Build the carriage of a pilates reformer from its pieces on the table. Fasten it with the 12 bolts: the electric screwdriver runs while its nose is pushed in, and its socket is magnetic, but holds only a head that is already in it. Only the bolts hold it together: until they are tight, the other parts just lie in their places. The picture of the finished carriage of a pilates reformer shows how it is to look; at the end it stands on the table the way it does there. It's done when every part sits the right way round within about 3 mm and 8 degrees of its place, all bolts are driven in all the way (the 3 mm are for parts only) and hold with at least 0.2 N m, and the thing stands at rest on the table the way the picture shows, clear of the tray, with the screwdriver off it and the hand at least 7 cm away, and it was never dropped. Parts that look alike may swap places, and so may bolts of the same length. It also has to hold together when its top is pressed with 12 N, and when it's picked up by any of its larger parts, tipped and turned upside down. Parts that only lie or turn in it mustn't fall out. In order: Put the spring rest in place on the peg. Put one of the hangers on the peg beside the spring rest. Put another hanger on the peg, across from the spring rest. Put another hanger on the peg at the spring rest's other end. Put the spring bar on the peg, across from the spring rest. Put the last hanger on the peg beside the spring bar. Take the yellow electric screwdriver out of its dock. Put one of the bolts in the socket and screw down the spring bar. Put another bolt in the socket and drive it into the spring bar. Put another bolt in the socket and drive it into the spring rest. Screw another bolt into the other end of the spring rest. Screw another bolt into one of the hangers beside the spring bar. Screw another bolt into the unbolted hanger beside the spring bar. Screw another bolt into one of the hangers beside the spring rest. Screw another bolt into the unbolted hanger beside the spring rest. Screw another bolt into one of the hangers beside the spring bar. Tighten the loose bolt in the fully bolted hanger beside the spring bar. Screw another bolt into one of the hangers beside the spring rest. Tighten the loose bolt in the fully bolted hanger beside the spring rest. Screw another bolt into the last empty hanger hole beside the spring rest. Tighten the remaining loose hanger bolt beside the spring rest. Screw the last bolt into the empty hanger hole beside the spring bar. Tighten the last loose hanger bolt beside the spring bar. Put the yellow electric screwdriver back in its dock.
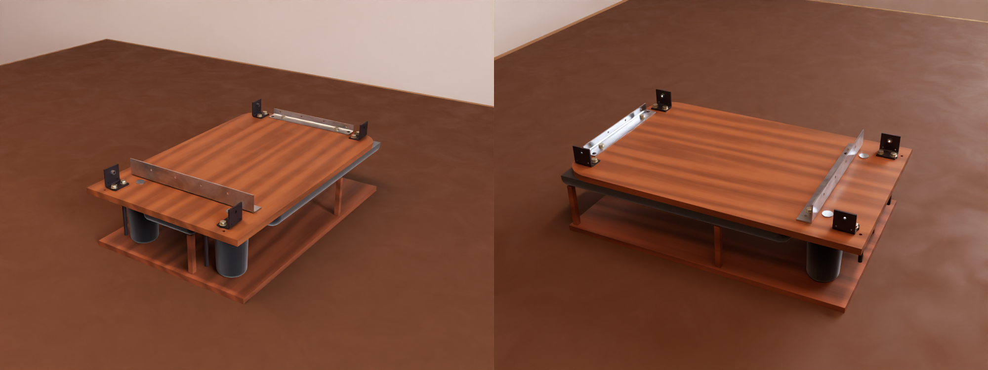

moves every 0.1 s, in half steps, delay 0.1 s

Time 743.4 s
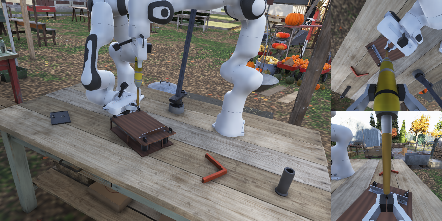C526 R475618495589500454454499411002e427513576 L475567496501600500475501597034e588501532

R500490500
R500488500
hold
hold
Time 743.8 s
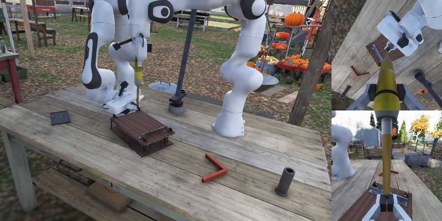C526 R475617495589500454454499411002e427512577 L475567496501600500475501597034e589501532

hold
hold
R500500500
R500502500
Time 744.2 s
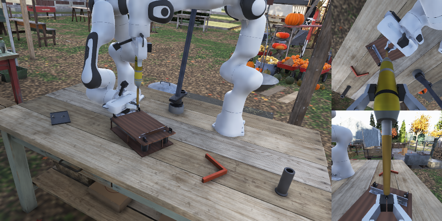C526 R475617496589500454454499411002e428512577 L475567496501600500475501597034e589501532

R500502500
hold
hold
hold
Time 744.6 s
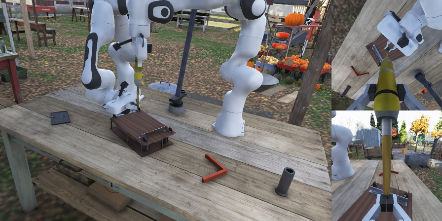C526 R475617495589500454454499411001e427512577 L475567496501600500475501597034e588501532

hold
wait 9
R500500500
R502502499500500500514
R502502499500500500508
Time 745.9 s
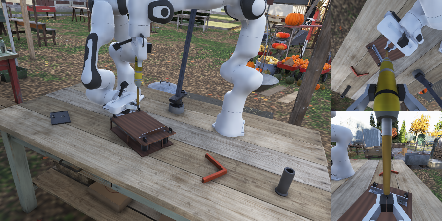C526 R475617495589500454454499411001e427512577 L475567496501600500475501597034e588501532

R500500500
L500500500
R496500501
R489500506
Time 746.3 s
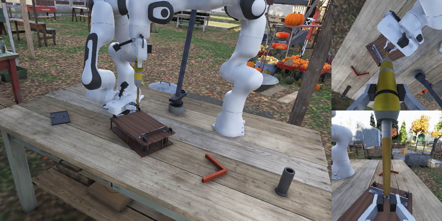C526 R476618495589500454454499411010e427512576 L475568496501600499475501597034e588501532

R480502511
R471506515
R473510514 L500496500
R483506508
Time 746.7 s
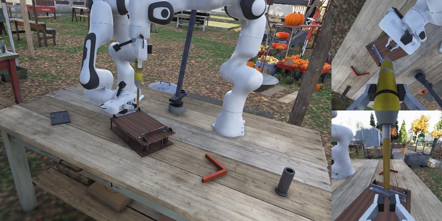C526 R472618497589500454454499411008e426512577 L475568496502600499475501597034e588501532

hold
hold
hold
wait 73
R495502504
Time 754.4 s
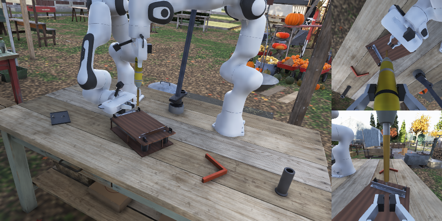C526 R470619498589500454454499411008e425512577 L475568496502600499475501597034e588501532

R483502508503500503500
R469502515507500512500
R455504521514500527500
R442510527520498540500
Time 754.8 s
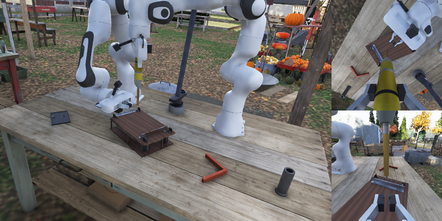C526 R464620501588511455454500411008e427509582 L475568496502600499475501597034e588501532

R430512528522498546500
R421514530525500550500
R414514531525500550500
R410514532523500548500 L497498503
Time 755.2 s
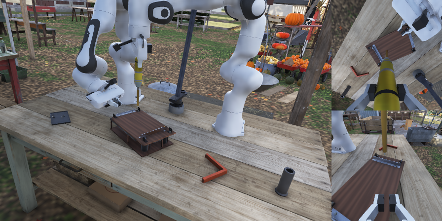C526 R450622507581542459455499411008e432504592 L475568496502600499475501597034e588501532

R407516531522498546500 L492498506
R406518533521498545505 L484498513
R406518533521498545500 L477498519
R406518533520498543500 L469498525
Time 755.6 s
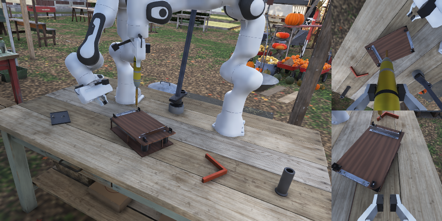C526 R430626514562571468456498410013e436502599 L473568498502600499475501597034e587501532

R406518533520498540497 L461500531
R403520532517496537500 L453504538
R401520531516496536500 L447506543
R401524531516496536500 L446508544
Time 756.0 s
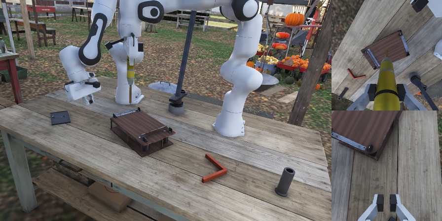C526 R410629520540589479459498409010e435501601 L464568505502600499475501597034e581502531

R403526530515496534500 L446510544
R401530531514494530500 L446516544e453518502
R400532532511494527500 L446522544
R400534532512494524500 L449528542
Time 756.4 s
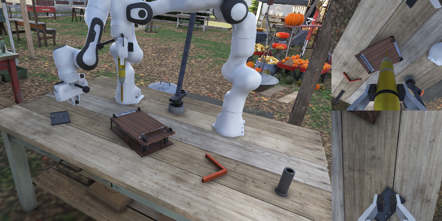C526 R389635526520597490463498407010e430503598 L452571514502600499475501597034e572506529

R403534532510494522500 L455538534
R403538532509492521500 L467548529
R406544533507490518500 L481554518
R416552529506490513500 L491552508
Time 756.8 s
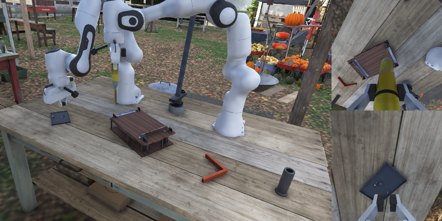C526 R368642533505600497468499405010e421506593 L444580521502600499475501597034e563510530

R436562523505490509500 L497546503
R459566516502492506500 L501536502
R481556508 L501526502
R494538502e472522484 L501518502
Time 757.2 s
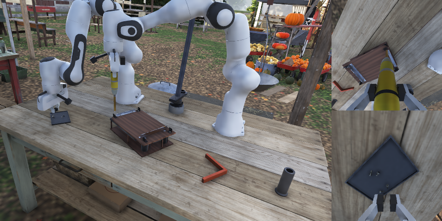C526 R356654537500600500474500403010e410513586 L443590521501600499475501597034e560512529

R499520498
R500508500500500500500
hold
L500498500
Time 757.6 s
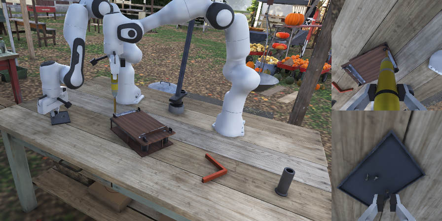C526 R356658537500600500474500403010e406516583 L443592522501600499475501597034e560512529

hold
hold
hold
hold
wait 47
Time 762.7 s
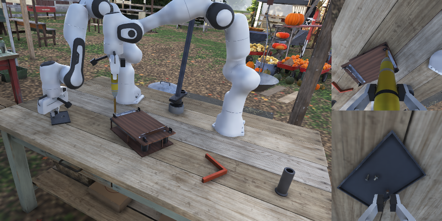C526 R356658537500600500474500403010e406516583 L443592522501600499475501597034e560512529

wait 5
R499510498 L499502498
R497522500 L499508498
R498526501 L499510498
R497518500 L499508498
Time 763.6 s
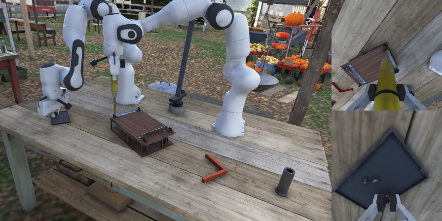C526 R356661537500600500474500403010e405518582 L443593521501600499475501597034e559512529

R497510497 L500506500
R499508498 L500506500
L500502500
L500500500
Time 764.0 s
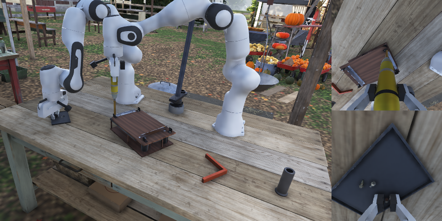C526 R356663537500600500474500403010e403520581 L443595521501600499475501597034e559513529

hold
L500500500
hold
L500500500
L500500500
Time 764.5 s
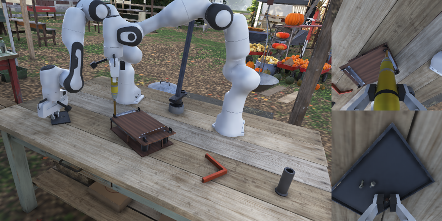C526 R356663537500600500474500403010e403520581 L443595521501600499475501597034e559513529

hold
L500500500
L500502500
hold
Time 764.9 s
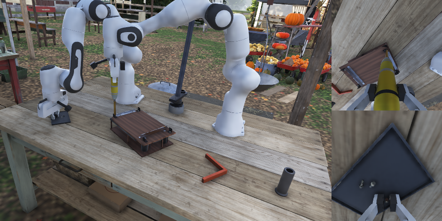C526 R356663537500600500474500403010e403520581 L443596521501600499475501597034e558513529

hold
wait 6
L500500500
hold
hold
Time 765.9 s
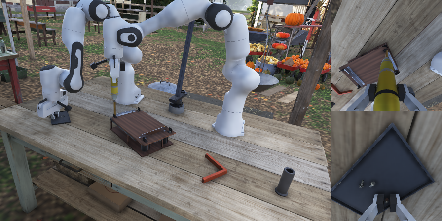C526 R356663537500600500474500403010e403520581 L443596521501600499475501597034e558513529

L500500500
hold
hold
hold
L500500500
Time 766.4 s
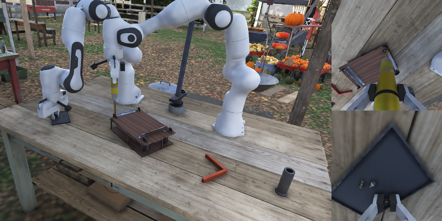C526 R356663537500600500474500403010e403520581 L443597521501600499475501597034e558513529

hold
hold
hold
hold
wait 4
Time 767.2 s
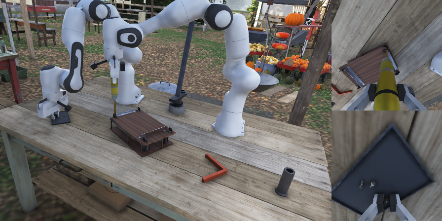C526 R356663537500600500474500403010e403520581 L443597521501600499475501597034e558513529

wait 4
L499504498
L499508498
L499510498
L500510500
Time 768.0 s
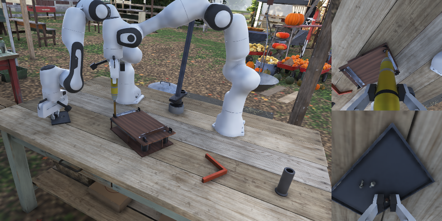C526 R356663537500600500474500403010e403520581 L443597521502600499475501597034e558513529

hold
L500508500
hold
hold
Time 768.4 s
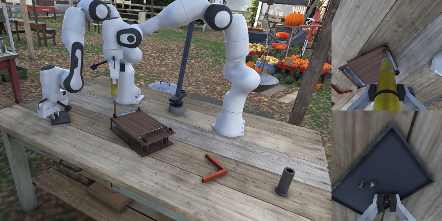C526 R356663537500600500474500403010e403520581 L443597521502600499475501597034e558513529

hold
hold
hold
hold
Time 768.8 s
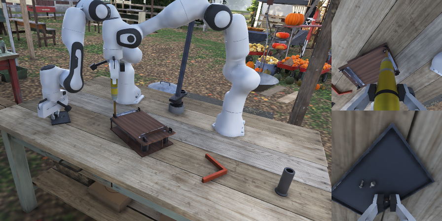C526 R356663537500600500474500403010e403520581 L443597521502600499475501597034e558513529

L500502500498496501500
L500496500498490501500
hold
hold
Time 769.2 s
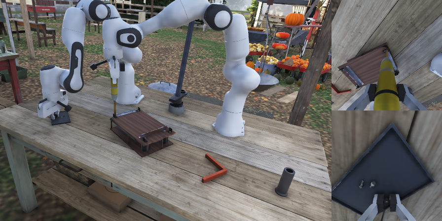C526 R356663537500600500474500403010e403520581 L443597521502600499472501596034e558513529

hold
hold
hold
hold
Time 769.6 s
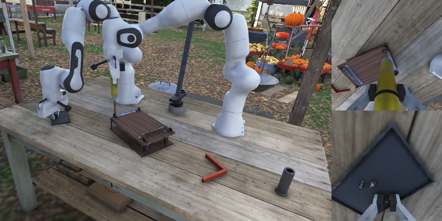C526 R356663537500600500474500403010e403520581 L443597521502600499471501596034e558513529

hold
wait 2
R500500500500500500490 L500498500
L500492500
L500484500
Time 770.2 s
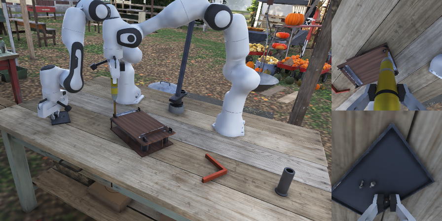C526 R356663537500600500474500403009e403520581 L443597521502600499471501596034e558513529

R498500501 L500484500500498500500
hold
L501498502500500500500
hold
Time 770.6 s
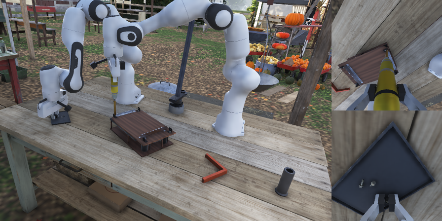C526 R355663537500600500474500403006e403520581 L443595521502600499470501595034e559513529

R503490497
R507480497
R514478489
R525488483
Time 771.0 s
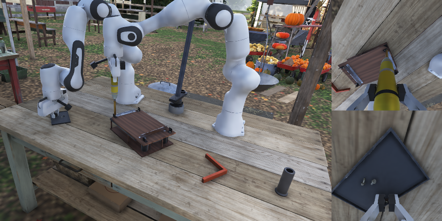C526 R356660536500600500474500403006e405519582 L443595521501600499470501595034e559512529

R530496476
R528504480
R518512488
R509518492
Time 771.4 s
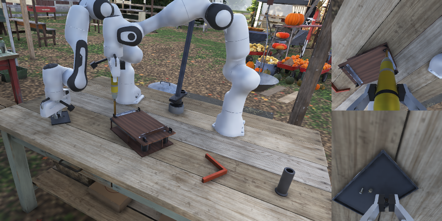C526 R362660532500600500474500403006e408517580 L443595521501600499470501595034e559512529

R502516496
R502512499500500500514
R500506500500500500504
hold
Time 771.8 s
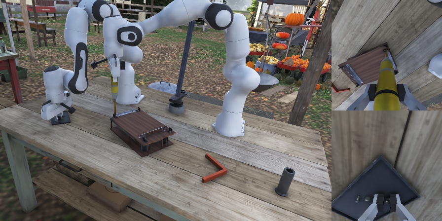C526 R363663531500600500474500403017e407519578 L443595521501600499470501595034e559512529

hold
hold
hold
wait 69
R496500501
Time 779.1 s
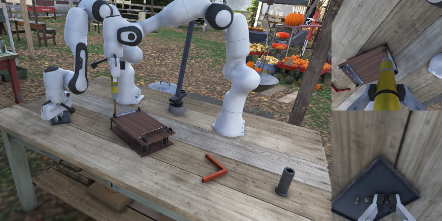C526 R363663531500600500474500403010e406520578 L443595521501600499470501595034e559512529

R485500504
R478500508
R481500508
R488500504
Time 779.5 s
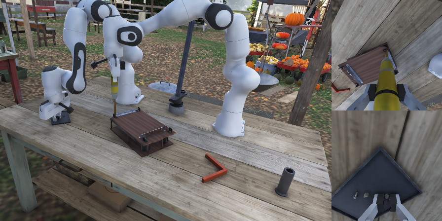C526 R359663532500600500474500403010e405520579 L443595521501600499470501595034e559512529

R493500503
R494500502
hold
hold
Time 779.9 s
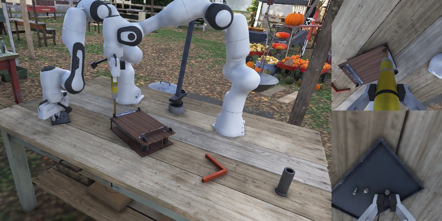C526 R358663533500600500474500403010e404520579 L443595521501600499470501595034e559512529

R500500500500500500490
hold
hold
hold
hold
